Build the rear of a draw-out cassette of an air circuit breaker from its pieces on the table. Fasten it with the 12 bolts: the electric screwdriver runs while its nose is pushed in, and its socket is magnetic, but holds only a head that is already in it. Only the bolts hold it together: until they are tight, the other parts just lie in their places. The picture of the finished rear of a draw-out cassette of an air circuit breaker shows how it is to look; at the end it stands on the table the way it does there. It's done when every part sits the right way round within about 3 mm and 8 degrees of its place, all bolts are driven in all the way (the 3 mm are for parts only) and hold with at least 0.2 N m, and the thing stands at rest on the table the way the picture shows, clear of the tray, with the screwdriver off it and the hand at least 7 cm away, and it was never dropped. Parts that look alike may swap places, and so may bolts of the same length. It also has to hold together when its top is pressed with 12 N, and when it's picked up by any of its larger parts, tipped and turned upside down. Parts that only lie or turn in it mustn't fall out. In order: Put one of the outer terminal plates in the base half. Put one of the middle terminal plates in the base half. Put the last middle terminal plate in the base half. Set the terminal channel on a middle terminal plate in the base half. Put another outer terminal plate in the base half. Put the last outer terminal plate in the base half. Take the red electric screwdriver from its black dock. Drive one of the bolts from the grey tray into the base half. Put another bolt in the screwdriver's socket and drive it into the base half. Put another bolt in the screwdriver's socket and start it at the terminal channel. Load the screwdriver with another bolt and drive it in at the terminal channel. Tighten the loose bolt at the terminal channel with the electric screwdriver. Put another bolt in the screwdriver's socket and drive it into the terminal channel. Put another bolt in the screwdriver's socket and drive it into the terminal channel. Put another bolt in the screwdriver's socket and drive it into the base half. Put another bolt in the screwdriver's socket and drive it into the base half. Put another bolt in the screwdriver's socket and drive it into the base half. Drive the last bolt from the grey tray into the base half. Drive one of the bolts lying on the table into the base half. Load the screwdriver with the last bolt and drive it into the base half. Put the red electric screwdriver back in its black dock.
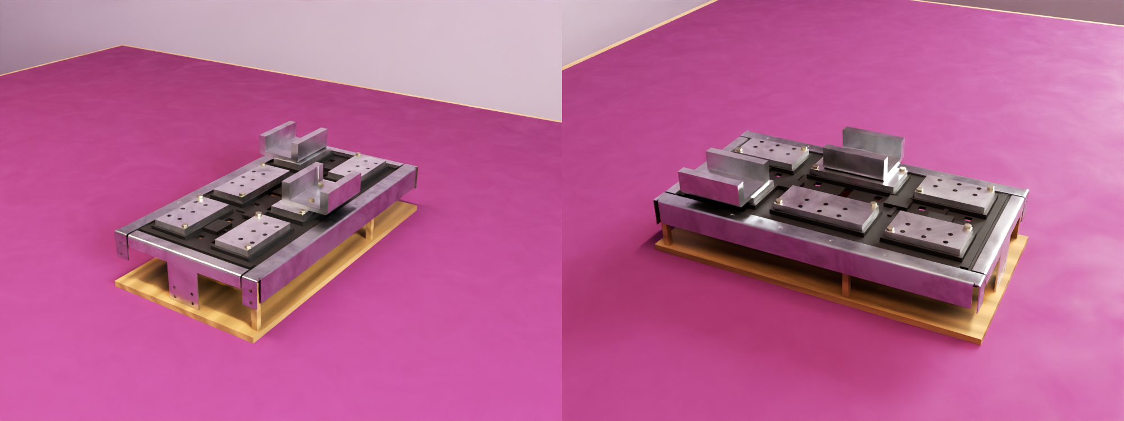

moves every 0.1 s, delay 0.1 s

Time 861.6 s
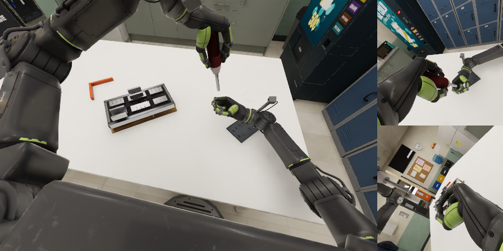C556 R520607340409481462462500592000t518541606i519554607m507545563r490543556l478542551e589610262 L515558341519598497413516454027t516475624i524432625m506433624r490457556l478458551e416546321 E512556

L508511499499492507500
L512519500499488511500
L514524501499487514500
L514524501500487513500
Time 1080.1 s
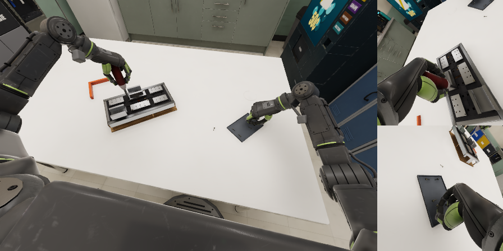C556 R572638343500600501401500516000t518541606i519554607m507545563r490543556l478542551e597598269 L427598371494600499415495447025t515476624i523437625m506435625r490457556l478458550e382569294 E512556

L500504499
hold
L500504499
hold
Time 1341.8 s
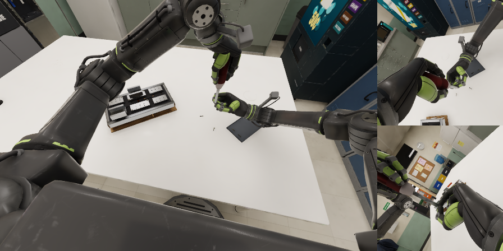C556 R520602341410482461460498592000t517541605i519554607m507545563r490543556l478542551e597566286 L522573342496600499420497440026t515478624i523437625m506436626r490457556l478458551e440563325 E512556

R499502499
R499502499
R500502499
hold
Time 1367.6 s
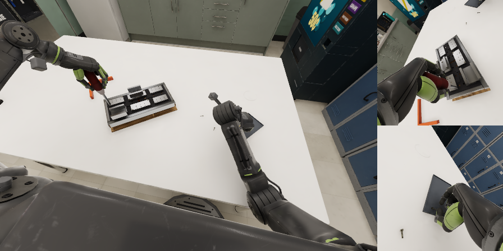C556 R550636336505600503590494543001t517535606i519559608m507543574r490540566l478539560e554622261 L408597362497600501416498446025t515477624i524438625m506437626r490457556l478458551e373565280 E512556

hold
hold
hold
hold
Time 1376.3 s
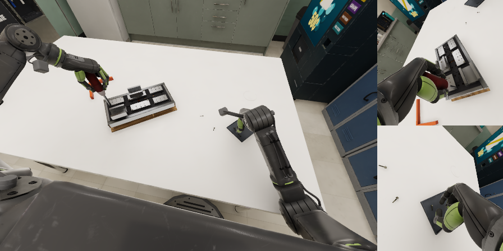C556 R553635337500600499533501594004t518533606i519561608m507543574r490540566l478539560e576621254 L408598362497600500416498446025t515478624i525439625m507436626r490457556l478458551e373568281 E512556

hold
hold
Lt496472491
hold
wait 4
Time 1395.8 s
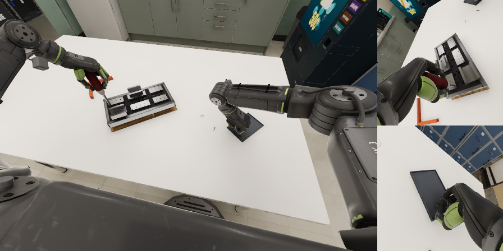C556 R550638337499600501595501470000t518541606i519554607m507545563r490543556l478542551e578561298 L408597361494600499416495446026t515477624i524436625m505434625r490460560l478459551e374567281 E512556

Lr500499497
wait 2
Lt499486497r500499498
hold
Ri501495496
Lr500499498
hold
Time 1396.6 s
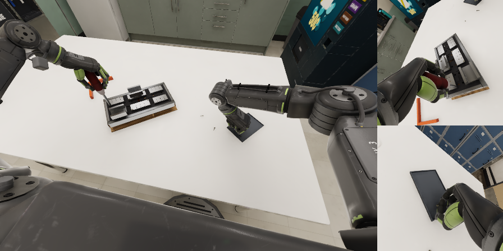C556 R550638337499600501595501470000t518541606i519554607m507545563r490543556l478542551e578561298 L408597361494600499416495446026t515477624i524436625m505434625r490458558l478459551e374567281 E512556

Rt500503499
Rt500504497i500498500 Lr500499498
hold
Lt499486497
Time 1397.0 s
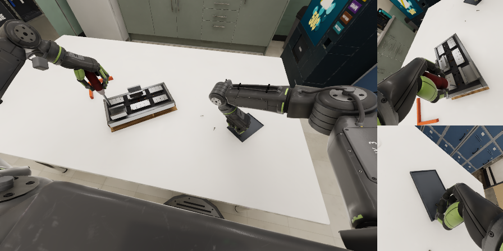C556 R550638337499600501595501470000t518542605i520552606m507545563r490543556l478542551e578561298 L408597361494600499416495446026t515477624i524436625m505434625r490458557l478459551e374567281 E512556

Rt500504498i500497499
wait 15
Lt498486497
hold
hold
Lt499486497
hold
hold
hold
L501499499500500500500
hold
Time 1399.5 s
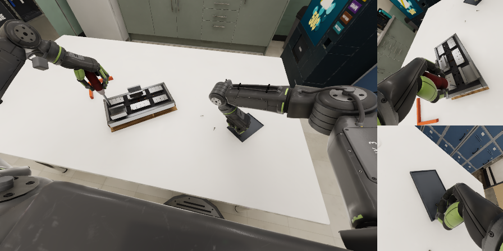C556 R550638337499600501595501470000t518542605i519552607m507545563r490543556l478542551e578561298 L408597361495600499416495446026t514477624i524436625m505434625r490458557l478459551e374567281 E512556

hold
hold
hold
hold
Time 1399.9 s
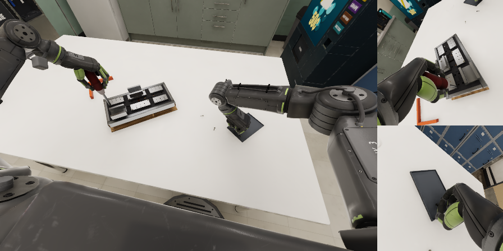C556 R550638337499600501595501470000t518542605i519552607m507545563r490543556l478542551e578561298 L408597361495600499416495446026t514477624i524436625m505434625r490458557l478459551e374567281 E512556

hold
hold
hold
hold
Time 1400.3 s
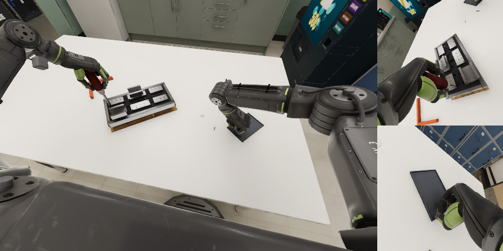C556 R550638337499600501595501470000t518542605i519552607m507545563r490543556l478542551e578561298 L408597361495600499416495446026t514477624i524436625m506434625r490458557l478459551e374567281 E512556

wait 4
Lm501508498
hold
Lm501508497
Lm500508497
hold
hold
hold
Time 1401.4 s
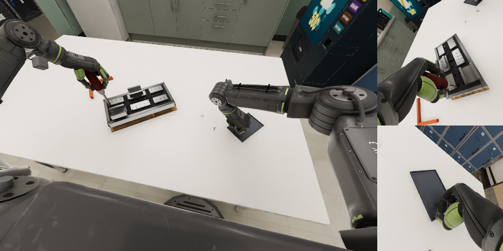C556 R550638337499600501595501470000t518542605i519552607m507545563r490543556l478542551e578561298 L408597361495600499416495446026t514477624i524436625m507434625r490458557l478459551e374567281 E512556

hold
hold
hold
hold
hold
Lt500485497
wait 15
Lt501485497
hold
hold
hold
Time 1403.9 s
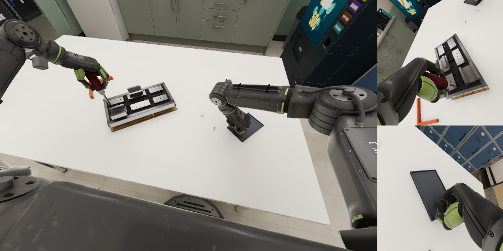C556 R550638337499600501595501470000t518542605i519552607m507545563r490543556l478542551e578561298 L408597361495600499416495446026t515477624i524436625m507434625r490458557l478459551e374567281 E512556

hold
hold
hold
hold
Lm499509496
hold
hold
hold
Lm500508497
hold
hold
hold
hold
hold
hold
hold
hold
hold
hold
hold
hold
hold
hold
hold
hold
Li499508498
hold
hold
hold
hold
hold
hold
hold
hold
hold
hold
hold
hold
hold
hold
hold
hold
hold
hold
hold
hold
hold
hold
hold
hold
hold
hold
hold
hold
hold
hold
hold
Li498508498
hold
hold
hold
hold
hold
hold
hold
hold
hold
hold
hold
hold
hold
hold
hold
hold
hold
hold
hold
hold
hold
hold
hold
hold
hold
hold
hold
hold
hold
hold
hold
hold
hold
hold
hold
hold
hold
hold
hold
hold
hold
hold
hold
hold
hold
hold
hold
hold
hold
hold
hold
hold
hold
hold
hold
hold
Lt500486497
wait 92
Li499508497
hold
hold
hold
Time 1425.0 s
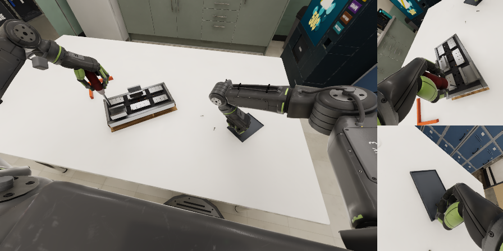C556 R550638337499600501595501470000t518542605i519552607m507545563r490543556l478542551e578561298 L408597361495600499416495446026t515477624i524436625m506435625r490458557l478459551e374567281 E512556

hold
hold
hold
hold
hold
hold
hold
hold
hold
Lm499509496
hold
hold
Lm500508497
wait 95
Lt499486497
Li498508498
hold
Lt500486497
hold
hold
hold
hold
hold
hold
R501497499t500501499i500499500m500498503r500500503l500500501
R501494498500499500500t500494501i499506501m500497506r500499504l501498506
R502491495500496500500t500492501i499508501m499499510r500498508l501498507
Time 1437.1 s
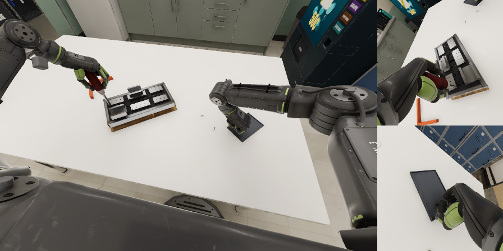C556 R550637337499600501595501470000t517542606i519552607m507544564r490543557l478542552e578561298 L408597361495600499416495446026t514477624i524436625m506435625r490458557l478459551e374567281 E512556

R503491493500494500500t500492501m499500508l501498506
R504496492500493500500t500496500l500499504
R503500494500494499500m500500502r500499503
R502502497r500500502
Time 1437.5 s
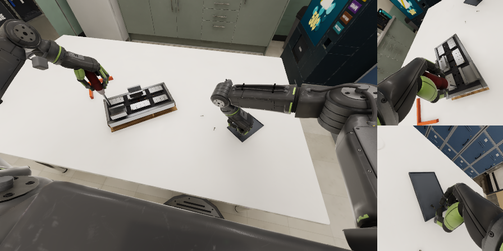C556 R551635334499600501598501479003t517534606i518560608m506543573r490541564l479539559e581559297 L408597361495600499416495446026t514477624i524436625m506435625r490458557l478459551e374567281 E512556

R501501499500499500500
R500501499
hold
hold
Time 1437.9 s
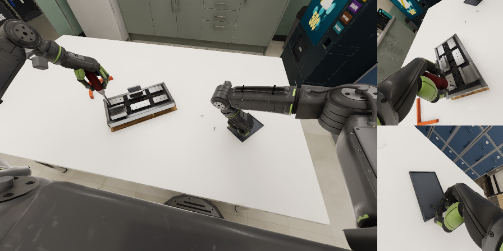C556 R551636334499600501598501480003t517534606i518560608m506543574r490541566l478539560e582559297 L408597361495600499416495446026t514477624i524436625m506435625r490458557l478459551e374567281 E512556

hold
hold
hold
R501499499
hold
hold
hold
Lt499486497
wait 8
R501501500
R501504502500499500500
R501507504500498500500
R501508505501497500500
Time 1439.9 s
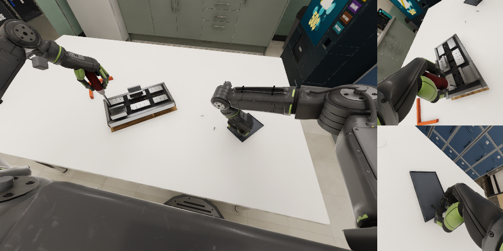C556 R551637334499600501598501480003t517534606i518560608m506543574r490541566l478539560e581559297 L408597361495600499416495446026t514477624i524436625m506435625r490458557l478459551e374567281 E512556

R501508503
R501508501500499500500
R501506500
hold
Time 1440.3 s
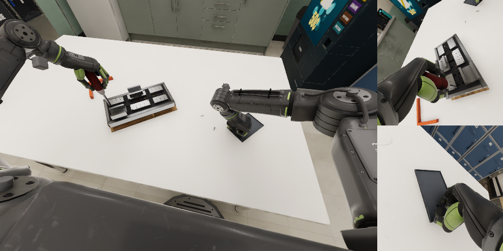C556 R552641336499600501599501483003t517534606i518560608m506543574r490541566l478539560e580562297 L408597361495600499416495446026t514477624i524436625m506435625r490458557l478459551e374567281 E512556

R500500499
hold
Lt500486497
hold
Ri499501501
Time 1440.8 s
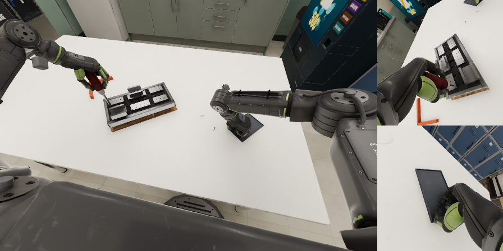C556 R552641336500600501599500484003t517534606i518560607m506543574r490541566l478539560e580562297 L408597361495600499416495446026t514477624i524436625m506435625r490458557l478459551e374567281 E512556

Ri500500501
R500501499t500503499i500498499m500500499r500500499l501500499
Rt501504498i501496498m500500497r500500497l501500497
Rt501506498i501495498
Rm500500497r500500497l501500497
R501500499i500497500m500500497r500500497l501500497
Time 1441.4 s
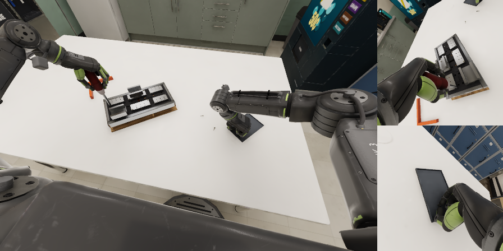C556 R551642336500600501599501484000t518537605i519557606m506543571r490541564l479539558e580562297 L408597361495600499416495446026t514477624i524436625m506435625r490458557l478459551e374567281 E512556

Rt500503499i500498500m500500497
R501501499i500498499m500500497r500500497l500500498
Rt500503499i500497499m500500497r500500497l500500498
Rt500502500i500498501m500500497l500500498
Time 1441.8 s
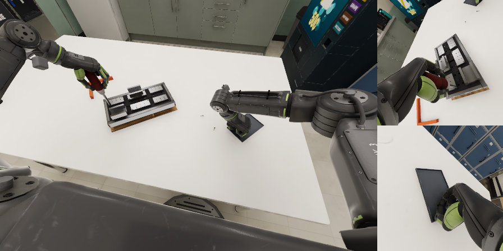C556 R552642336499600501599501484000t518540604i519555605m506543568r490540561l480539555e580562297 L408597361495600499416495446026t514477624i524436625m506435625r490458557l478459551e374567281 E512556

R501501499m500500497r500501497l500501498
Rt500503499i500498500m500501498
Rt500504498m500501498
Rt500505498i500497500r499501499l500501499
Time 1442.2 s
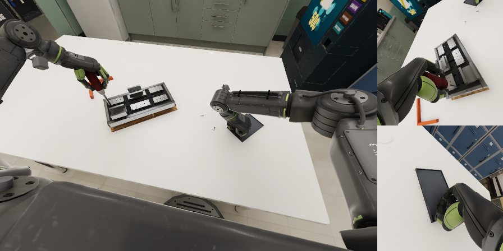C556 R552642337500600501599501484000t518539605i519554606m506543564r490541557l479540552e580562297 L408597361495600499416495446026t514477624i524436625m506435625r490458557l478459551e374567281 E512556

Rm500501499
Rr499501499l500501499
Rt500505497r500501499l500501499
Rt500506497
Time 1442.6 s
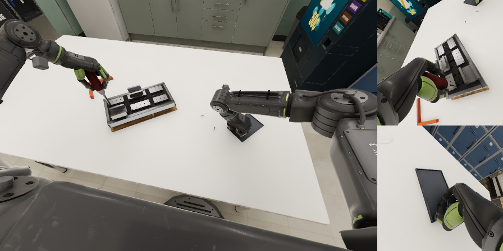C556 R552642337500600501599500484000t518540605i519553606m506545563r490542556l478541551e580562297 L408597361495600499416495446026t514477624i524436625m506435625r490458557l478459551e374567281 E512556

hold
Rt500505498r500501500e509545486
R500501499t500503499i500499500m500500501r500500501l500500501
R504499498m500500502r500500502l501499502
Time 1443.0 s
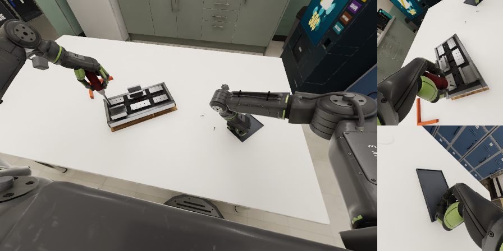C556 R551642337499600501599501485000t518541605i519554607m506545563r490543556l478542551e581569295 L408597361495600499416495446026t514477624i524436625m506435625r490458557l478459551e374567281 E512556

R501496499m500499503r500499502
R500491499i500498499l501499502e501493501
R500489499r500500501
R501490500t500503499i500497499e501488503
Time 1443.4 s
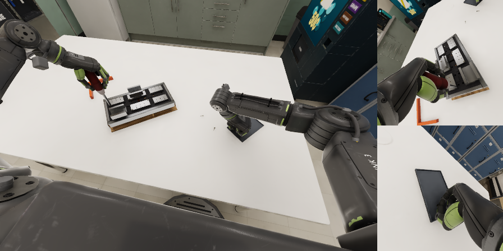C556 R551640336500600501599501484000t518541605i519554607m506544565r490542558l479541553e582572294 L408597361495600499416495446026t514477624i524436625m506435625r490458557l478459551e374567281 E512556

R501494499t500504498i501496498m500501499r500501499l500501499
Rm500501498r500501498
Li499509497
Rm500500498l500501499
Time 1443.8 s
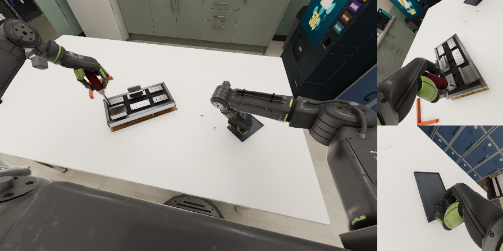C556 R551637336500600501599501483000t518541605i519554607m506545565r490543558l478541552e583569295 L408597361495600499416495446026t514477624i524436625m506435625r490458557l478459551e374567281 E512556

Rr500500499
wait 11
Rt501504498
hold
hold
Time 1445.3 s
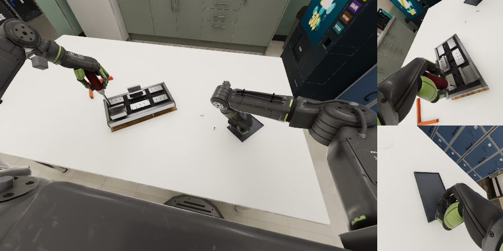C556 R551637336500600501599501483000t518541605i519554607m506545563r490543556l478542551e583569295 L408597361495600499416495446026t514477624i524437625m506435625r490458557l478459551e374567281 E512556

hold
hold
R501498500500499501500 L500499499
R500497500500498502500
R499496499500497502500
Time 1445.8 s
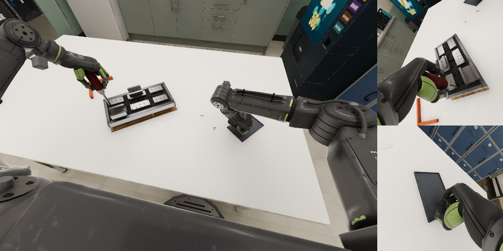C556 R552637336499600501599501484000t518541605i519554607m506545563r490543556l478542551e583569295 L408597361495600499416495446026t514477624i524437625m506435625r490458557l478459551e374567281 E512556

R497493499499495504500 L501498499
R496489500498492507500 L501496499
R496488500497488509500 L501493499i498509497
R497488500497487511500 L501490499
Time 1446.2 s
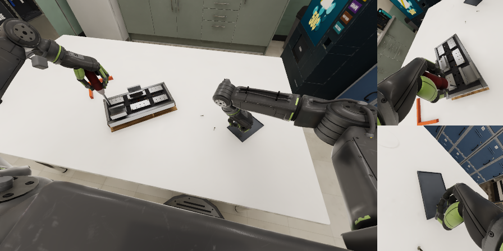C556 R550634337493600499599507492000t518541605i519554607m506545563r490543556l478542551e586567294 L408597361495600499416495446026t514477624i524437625m506435625r490458557l478459551e374567281 E512556

R497489500498486512500e515490493 L501484499
R498490500498486512500 L501480498
R497491501499486512500 L503479498
R496493500499487513500 L507479498
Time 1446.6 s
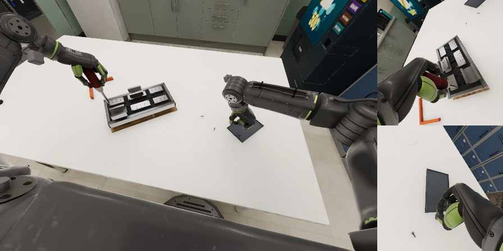C556 R548631337477597492597523512000t518541605i519554607m506545563r490543556l478542551e592564290 L408593361495600499416495446026t514477624i524437625m506435625r490458557l478459551e375566282 E512556

R495492500500487513500 L514478496
R496492500501487513500 L521478494500501499500
R496492500501487513500 L528480493500501498500
R495491501501487513500 L532483493500501497500
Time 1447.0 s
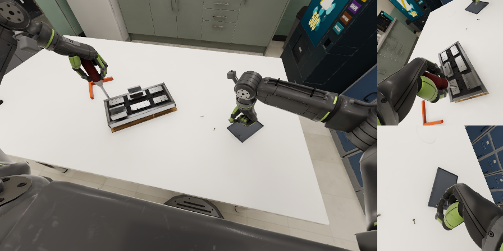C556 R545628337462591486586541530000t518541605i519554607m506545563r490543556l478542551e599564286 L413584360495600499416495447026t514477624i524437625m506435625r490458557l478459551e376566285 E512556

R494491501502488514500 L534485492500501497500
R494492501503488514500 L535485492500501497500
R495493500503488514500 L534485492500501497500
R495493499503489514500 L535486492
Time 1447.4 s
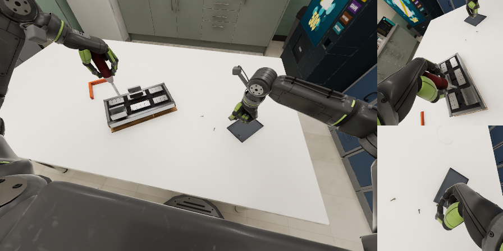C556 R542624338448583480569555547000t518541605i519554607m506545563r490543556l478542551e604565281 L427578357499600499415499448026t514477624i524437625m506435625r490457557l478459551e379567289 E512556

R494493499503489515500 L536486492500501498500
R494493500504490515500 L536487492500501497500
R494492501505490515500 L536488492500501497500
R493492500505491515500 L536488492500501497500t501486497
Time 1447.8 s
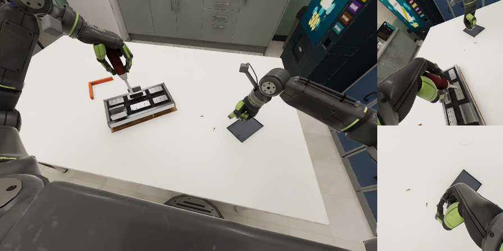C556 R539621338437573474550564558000t518541605i519554607m506545563r490543556l478542551e608568277 L440574355502600499414501449026t514477624i524437625m506435625r490457557l478459551e384568296 E512556

R493493500506491515500e506507492 L537488492
R493494501506491515500 L537489492500501498500
R493493500506492515500 L537490492500501497500
R494493500506493516500 L536490493
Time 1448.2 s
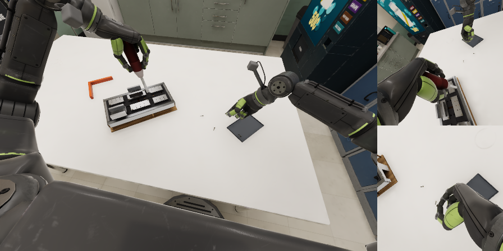C556 R534617338425559469524567570000t518541605i519554607m506545563r490543556l478542551e610571273 L458568351506600498413504450026t514477624i524437625m506435625r490457557l478459551e391569304 E512556

R494494500507493516500 L536489493501501498500
R493494500507494516500 L535489492501501497500
R493494500507494516500 L534490491500501497500
R494495500508495516500 L535490491500501498500
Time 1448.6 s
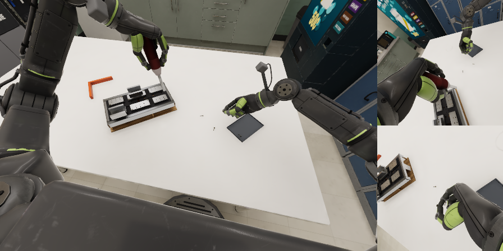C556 R531614339417543466500563578000t518541605i519554607m506545563r490543556l478542551e610577269 L474565349510600498413508451026t514477624i524437625m506435625r490458557l478459551e400569310 E512556

R493495500508495516500 L536490491500501498500
R493495500508496516500 L537491492500500497500
R494494500508497516500 L536491492500500497500
R494494500508497516500 L535491491501501497500
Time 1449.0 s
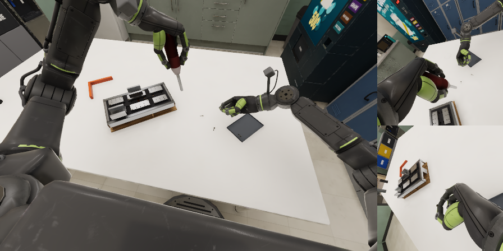C556 R528611339411527463481551584000t518541605i519554607m506545563r490543556l478542551e608586266 L489561345513599498413510452026t514477624i524437625m506435625r490458557l478459551e410567317 E512556

R493495500508497516500 L535491491501501497500
R493496500508498517500 L535490491501501497500
R493496500509499517500 L532491492500501497500
R492496500509499516500 L528491493500501497500
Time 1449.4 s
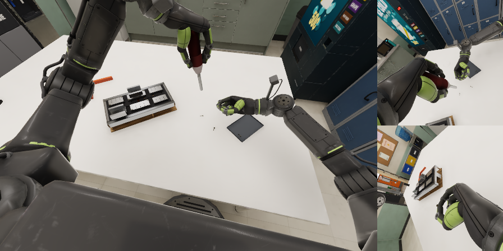C556 R525609340408510462467534588000t518541605i519554607m506545563r490543556l478542551e603596264 L505558342517599498413514453026t514477624i524437625m506435625r490458557l478459551e421565322 E512556

R492496499508500516500e482519498 L520493495
R493496500508501516500 L512495497
R494495500508501515500t501503499 L506497499i498508498
R494494499507501514500
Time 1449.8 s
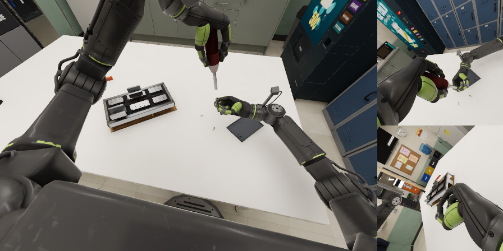C556 R522607340408493462461513591000t518541605i519554607m506545563r490543556l478542551e595605263 L514556340519598498413516454026t514477624i524437625m506435625r490458557l478459551e428564324 E512556

R495495499505501510500 L500498499
R496496499503501506500
R498497499
R499498499500500501500
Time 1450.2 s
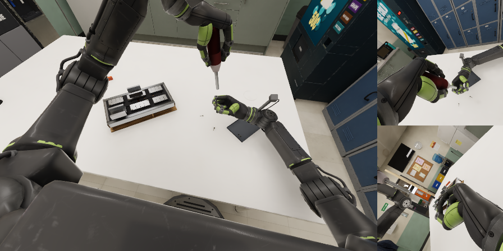C556 R520605340409482462461500592000t519541606i519554607m506545563r490543556l478542551e589610262 L515556340519598498413516454026t514477624i523437625m506435625r490458557l478459551e429563324 E512556

R500498499
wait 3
Lt500485497
hold
hold
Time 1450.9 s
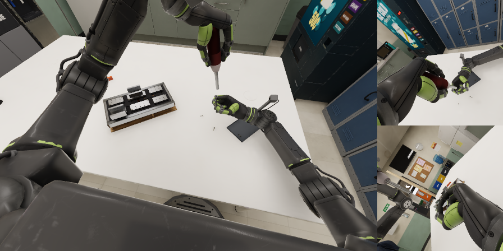C556 R520604340409481462461500592000t519541606i519554607m506545563r490543556l478542551e588610262 L515556340519598498413516454026t514477624i523437625m506435625r490458557l478459551e429564324 E512556

hold
hold
hold
hold
hold
hold
hold
hold
hold
Lt501485497
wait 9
L500498499
L500499499
L501501500500500501500
L503504500500499503500
L507511500500497506500
